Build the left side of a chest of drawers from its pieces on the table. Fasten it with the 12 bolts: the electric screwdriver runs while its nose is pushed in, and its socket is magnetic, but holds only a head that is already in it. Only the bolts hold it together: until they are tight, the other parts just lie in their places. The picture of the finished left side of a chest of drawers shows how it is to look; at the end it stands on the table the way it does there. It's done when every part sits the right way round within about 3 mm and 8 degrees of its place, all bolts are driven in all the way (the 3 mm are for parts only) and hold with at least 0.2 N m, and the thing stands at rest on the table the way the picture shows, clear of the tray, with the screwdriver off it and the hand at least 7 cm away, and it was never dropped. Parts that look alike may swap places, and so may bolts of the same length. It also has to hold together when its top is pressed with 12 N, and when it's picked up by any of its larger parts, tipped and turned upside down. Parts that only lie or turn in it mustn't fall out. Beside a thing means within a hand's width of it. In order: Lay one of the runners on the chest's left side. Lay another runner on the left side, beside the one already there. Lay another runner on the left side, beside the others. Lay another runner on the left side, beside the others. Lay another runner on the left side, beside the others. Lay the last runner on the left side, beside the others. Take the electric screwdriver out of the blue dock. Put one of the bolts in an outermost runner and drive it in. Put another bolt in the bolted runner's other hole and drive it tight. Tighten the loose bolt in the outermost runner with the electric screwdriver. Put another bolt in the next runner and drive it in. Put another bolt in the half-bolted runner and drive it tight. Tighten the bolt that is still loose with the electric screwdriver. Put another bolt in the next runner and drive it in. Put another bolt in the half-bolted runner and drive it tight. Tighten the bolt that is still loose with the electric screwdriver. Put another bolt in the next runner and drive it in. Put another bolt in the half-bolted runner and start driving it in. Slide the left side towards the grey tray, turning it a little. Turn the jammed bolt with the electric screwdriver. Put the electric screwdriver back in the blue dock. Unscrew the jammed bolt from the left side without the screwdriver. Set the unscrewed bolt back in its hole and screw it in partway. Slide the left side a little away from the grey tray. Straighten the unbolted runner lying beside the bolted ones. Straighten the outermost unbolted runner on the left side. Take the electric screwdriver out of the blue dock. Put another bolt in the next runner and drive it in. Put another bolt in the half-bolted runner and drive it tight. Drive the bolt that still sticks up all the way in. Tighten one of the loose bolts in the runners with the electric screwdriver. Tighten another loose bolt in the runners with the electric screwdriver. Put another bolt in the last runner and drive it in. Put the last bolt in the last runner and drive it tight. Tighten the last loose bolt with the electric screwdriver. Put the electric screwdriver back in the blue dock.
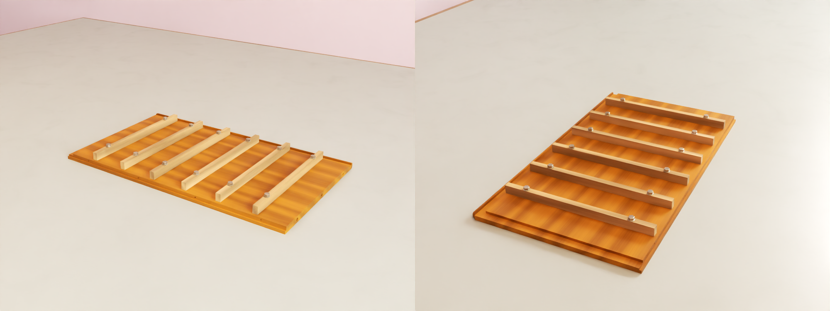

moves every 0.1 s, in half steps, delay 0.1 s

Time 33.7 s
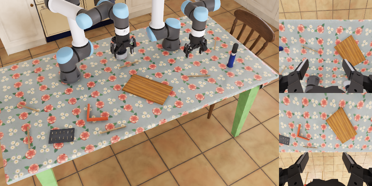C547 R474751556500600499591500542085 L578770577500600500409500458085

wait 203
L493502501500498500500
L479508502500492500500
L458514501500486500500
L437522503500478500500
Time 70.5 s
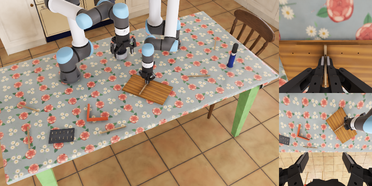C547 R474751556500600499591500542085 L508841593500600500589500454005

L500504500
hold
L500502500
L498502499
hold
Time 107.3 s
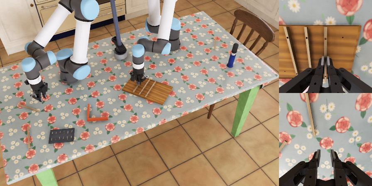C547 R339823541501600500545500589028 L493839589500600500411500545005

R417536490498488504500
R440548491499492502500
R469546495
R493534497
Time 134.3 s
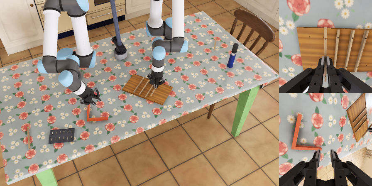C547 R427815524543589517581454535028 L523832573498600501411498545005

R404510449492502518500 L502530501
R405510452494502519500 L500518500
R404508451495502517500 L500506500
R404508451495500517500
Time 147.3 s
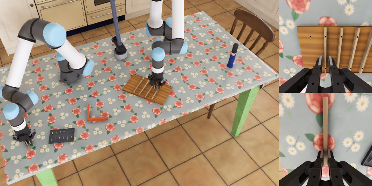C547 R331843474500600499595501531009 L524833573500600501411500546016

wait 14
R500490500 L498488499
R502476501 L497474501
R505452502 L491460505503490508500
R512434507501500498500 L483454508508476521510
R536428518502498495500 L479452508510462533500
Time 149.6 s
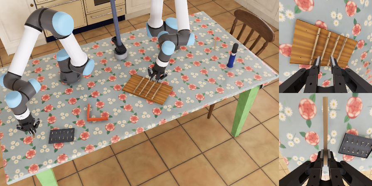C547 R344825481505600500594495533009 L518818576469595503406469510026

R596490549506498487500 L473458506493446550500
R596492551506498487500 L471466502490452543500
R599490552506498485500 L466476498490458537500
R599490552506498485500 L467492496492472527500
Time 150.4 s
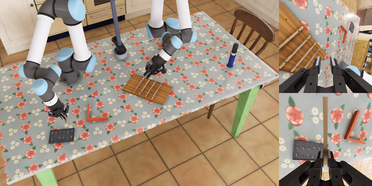C547 R386820503522597507591476534009 L507810576436571470435429471026

R597490547505498483500
R597490547505498483500
R598492550507498484500
R598490550507496484500
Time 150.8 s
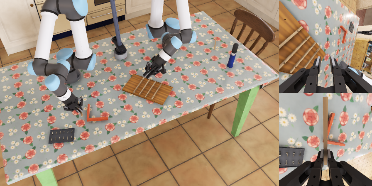C547 R408818514533594512587465534009 L506810576436571470436429471026

R598490550507496484500
R596490549507498484500
R598490550505498483500
R599488548505498483500
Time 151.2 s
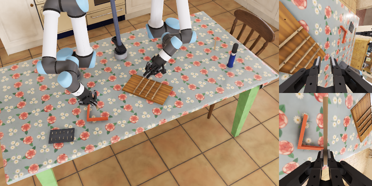C547 R429816525542589517582454534009 L506810576436571470436429471026

R596488549507498484500
R596490549507498484500
R597490552505500485500
R596490549505500485500
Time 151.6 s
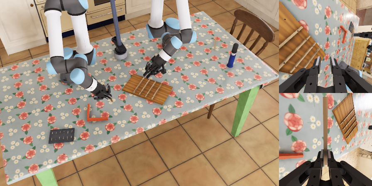C547 R451814536551583522576444533009 L506810576436571470436429471026

R596488549506498485500
R595490548506498487500
R596490549503500488500
R596494549503500488500
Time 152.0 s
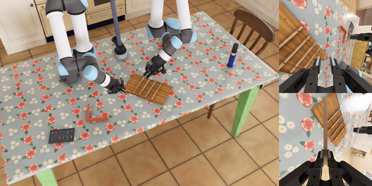C547 R472811547558577526570436532009 L506810576436571470436429471026

R598498550505500489500
R589510546505500489500
R578524541
R558530528501500494500
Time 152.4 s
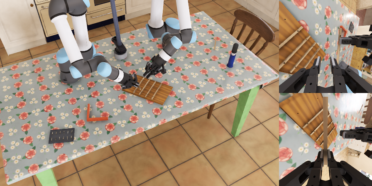C547 R493811558563573529566431530009 L506810576436571470436429471026

R535528515
R517518505
R506508501
hold
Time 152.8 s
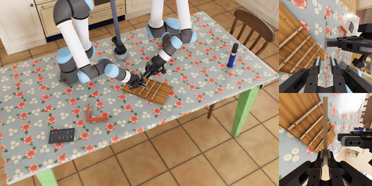C547 R501816562564571529564429530009 L506810576436571470436429471026

R500500500
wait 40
L500502500
L495510498
L487518494
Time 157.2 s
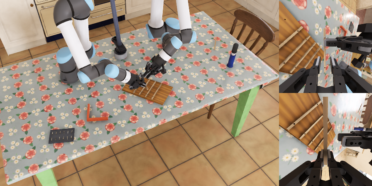C547 R502817562564571529564429530009 L506810576436570470436429471026

L480524491
L478526490
L482522492
L487514494
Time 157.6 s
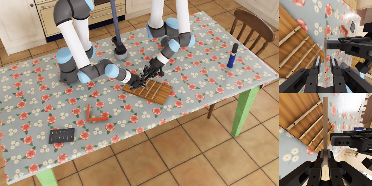C547 R502816562564571529564429530009 L503815574436571470436429471026

L495508498
hold
L500500500
hold
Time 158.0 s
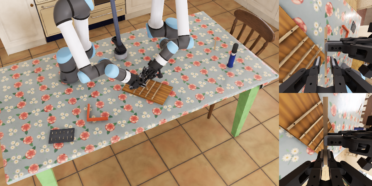C547 R501817562565571529564429530009 L501817573436571470436429471026

L500500500500500500474
hold
hold
hold
hold
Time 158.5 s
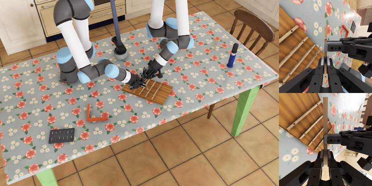C547 R502817562564571529564429530009 L501817573436570470436429471005

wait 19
R500500500500500500519
hold
hold
hold
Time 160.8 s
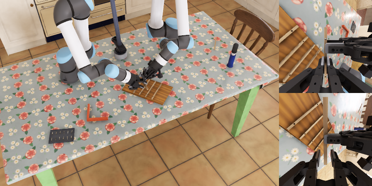C547 R502817562564571529564429530027 L501817573436571470436429471005

R498498499
R489488495
R476478490
R453470484498500504500
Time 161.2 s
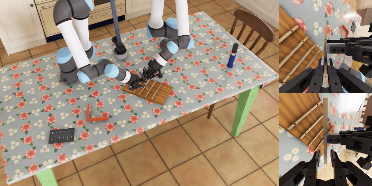C547 R501815562564571529564429530028 L501817573436571470436429471005

R430466480497500507500 L499500502
R411472478494500513500 L493502506502506495500
R398484479494500519500 L487506514505512489500
R393492481492498523500 L479510523506522481500
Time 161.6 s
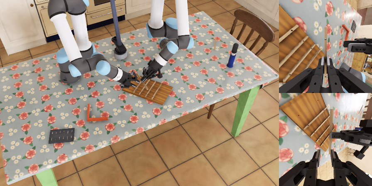C547 R486809558561574527567433532028 L500817574436571472434430472005

R390494482490498524500 L473514532509532474500
R390498482490500524500 L471518535509540465500
R394498484492500523500 L471518535508548458500
R400498484493498521500 L471518535503552453500
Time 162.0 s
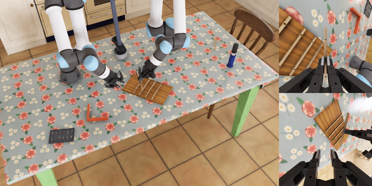C547 R462808554550584521576446536028 L495821580446584489418445485005

R412500487495498517500 L472518534499550454500
R434500491497500512500 L472520534494550454500
R457500494499500508500 L470522533492550455500
R479500497 L472532529488544462500
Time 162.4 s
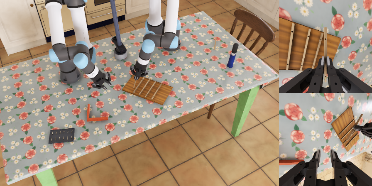C547 R444807551541590517581456538028 L489825588477597504405477521005

L475540528489534471500
L483544519492518483500
L490544509
L496538505
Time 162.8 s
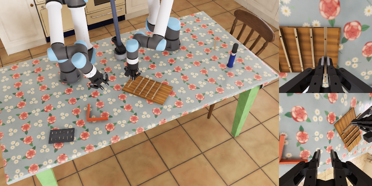C547 R441807551539591517582458538028 L484833593500600500411500545005

L499526502
hold
hold
L500500500
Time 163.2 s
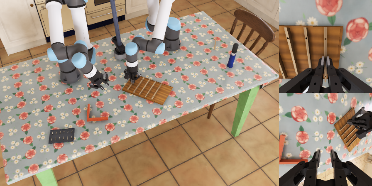C547 R441807551538591517582458538028 L483839594500600500411500545005

hold
hold
hold
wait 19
L500502500500502500500
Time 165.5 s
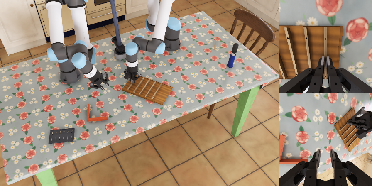C547 R441807551538591517582458538028 L483839594500600500411500545005

L502504501
L502506501
L500506500
L500504500
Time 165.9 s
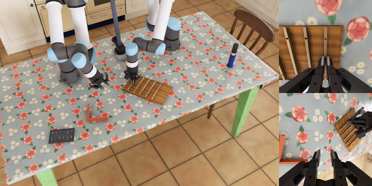C547 R441807551538591517582458538028 L483840594500600500411500546005

L500504500
hold
L500504500
hold
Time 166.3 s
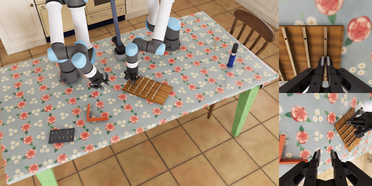C547 R441807551538591517582458538028 L483841594500600500411500546005

L500502500
L500502500
L500504500
hold
L500502500
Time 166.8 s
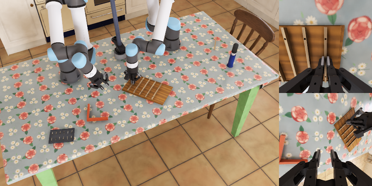C547 R441807551538591517582458538028 L483841594500600500411500546005

hold
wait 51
L500502500500500500514
L500502500500500500510
hold
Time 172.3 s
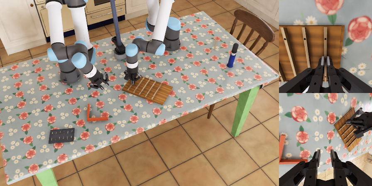C547 R441807551538591517582458538028 L483841594500600500411500546014

hold
hold
hold
L500494500
L500480500
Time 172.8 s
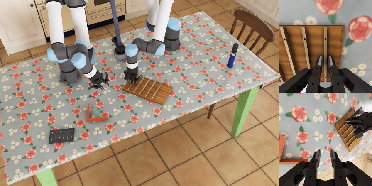C547 R441807551538591517582458538028 L483842594500600500411500546016

L504458502
L514434502
L534426506500498500512
L565440511
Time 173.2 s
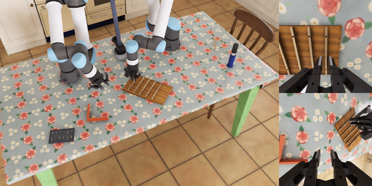C547 R441807551539591517582458538028 L485833594500600500411500546016

L589462515
L603480519501498498500
L605490520501496498500
L609494522
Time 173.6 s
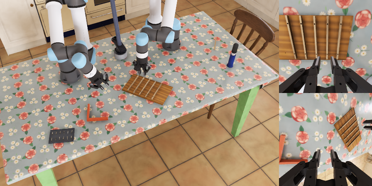C547 R441807551539591517582458538028 L502823598500600499411500545028

L609496522501498498500
L607498521501498498500
L606500523501496498500
L606500527501496498500
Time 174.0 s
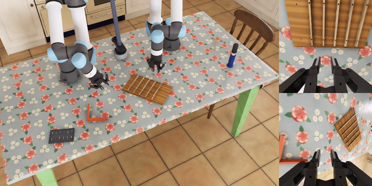C547 R441807551539591517582458538028 L526822602499600499410500543028

L604498531501496498500
L606498533
L604500537502496496500
L603502539
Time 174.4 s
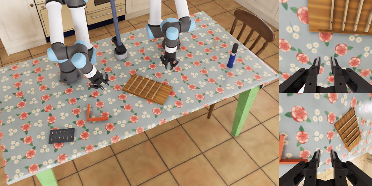C547 R441807551539591517582458538028 L549822609499600499409499541028

L600500542501496498500
L599500548
L594502554502496496500
L589502561
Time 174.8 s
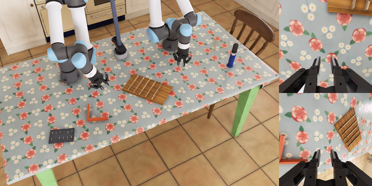C547 R441807551539591517582458538028 L571822618499600499408500538028

L583502569503496499500
L580500577503496499500
L576500580
L573500582501496498500
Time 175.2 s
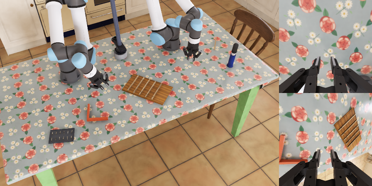C547 R441807551539591517582458538028 L589822633499600499407500536028

L571500582
L571500582503496497500
L571500582
L570500583503498499500
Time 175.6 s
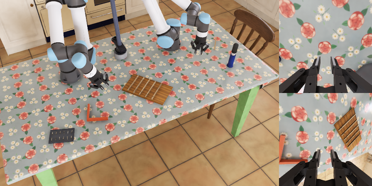C547 R441807551539591517582458538028 L605822651500600499406500533028

L570500585503496499500
L570500585
L572500584503498499500
L572500584503498499500
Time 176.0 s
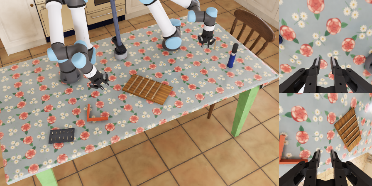C547 R441807551539591517582458538028 L620822669500600499405500531028

L574502585503498499500
L572506584501498498500
L564518578501498498500
L552538565503498499500
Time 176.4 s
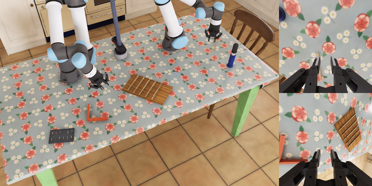C547 R441807551539591517582458538028 L636823687500600499405500530028

L536550542
L517546521
L506532507
L502516501
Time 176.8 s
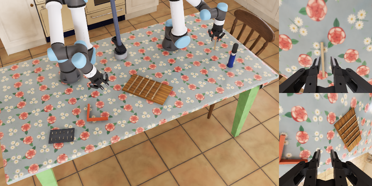C547 R441807551539591517582458538028 L644832697499600499404500529028

hold
hold
hold
hold
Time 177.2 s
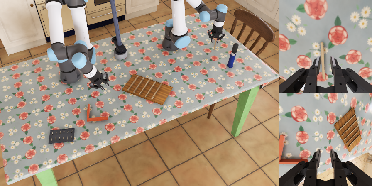C547 R441807551538591517582458538028 L644834697500600500404500529028

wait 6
L500502500
L504512500500498500500
L512524499
L512534499500496500500
L509536500
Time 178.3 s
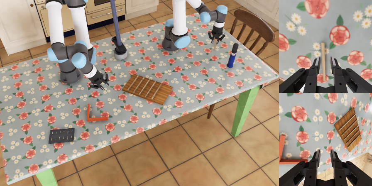C547 R441807551539591517582458538028 L645836697500600500404500528028

L504532500
L503522499
L500512500
L500504500
